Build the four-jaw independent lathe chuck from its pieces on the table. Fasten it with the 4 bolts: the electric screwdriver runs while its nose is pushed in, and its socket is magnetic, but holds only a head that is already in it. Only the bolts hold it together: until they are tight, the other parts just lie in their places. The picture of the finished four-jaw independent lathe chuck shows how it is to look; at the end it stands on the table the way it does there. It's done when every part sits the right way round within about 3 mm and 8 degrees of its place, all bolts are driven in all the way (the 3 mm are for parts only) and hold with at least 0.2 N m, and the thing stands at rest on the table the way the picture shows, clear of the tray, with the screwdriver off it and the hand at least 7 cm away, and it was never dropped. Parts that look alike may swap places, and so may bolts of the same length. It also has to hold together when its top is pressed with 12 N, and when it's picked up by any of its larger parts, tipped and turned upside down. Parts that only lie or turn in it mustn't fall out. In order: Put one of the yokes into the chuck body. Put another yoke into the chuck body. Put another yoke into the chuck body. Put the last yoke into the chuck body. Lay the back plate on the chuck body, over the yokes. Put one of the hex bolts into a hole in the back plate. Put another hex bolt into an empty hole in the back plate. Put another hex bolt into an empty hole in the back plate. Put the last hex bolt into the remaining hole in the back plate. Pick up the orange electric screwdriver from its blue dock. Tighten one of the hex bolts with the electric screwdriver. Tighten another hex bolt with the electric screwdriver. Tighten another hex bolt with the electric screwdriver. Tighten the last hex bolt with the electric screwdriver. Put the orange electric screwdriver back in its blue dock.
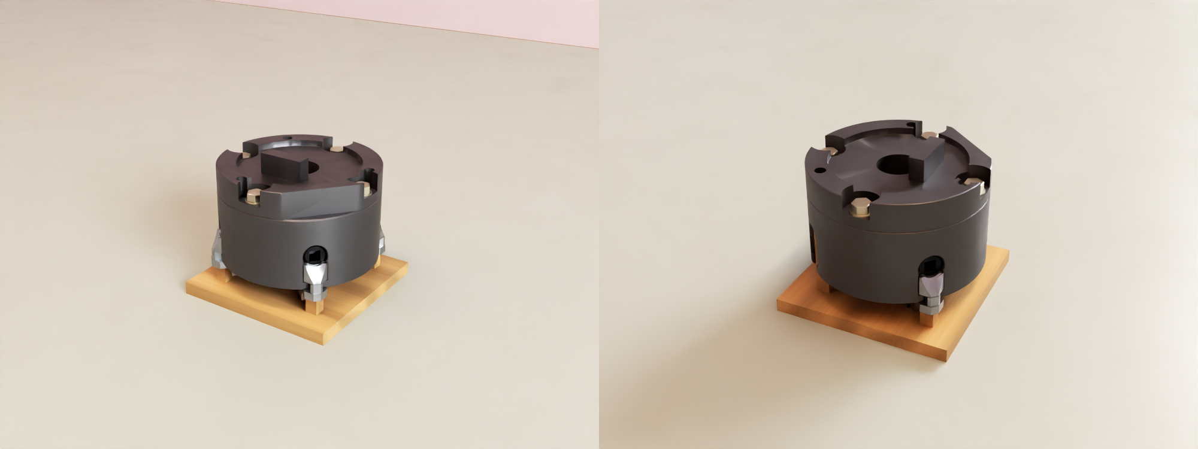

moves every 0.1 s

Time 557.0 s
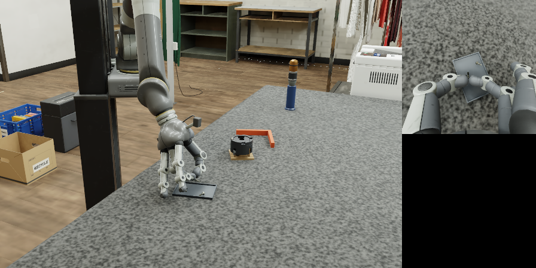C521 R495637520543583463443493418000t500487658i530597675m500510661r470609670e454492587

R500500500505500505500i500497502r500496503
R501500500504500505500i500498501r500496502
R501498499503500504500r500497501
R501498499504500504500r500501499
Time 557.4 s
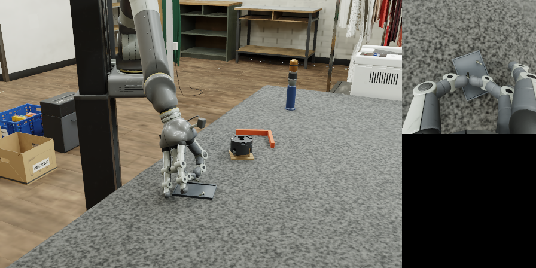C521 R496637520537587468443494418000t500487658i530595676m500509661r470601674e450491587

R500499499504500505500
R501501499504500505500e522500506
R502501500504500505500
R500500500505501505500
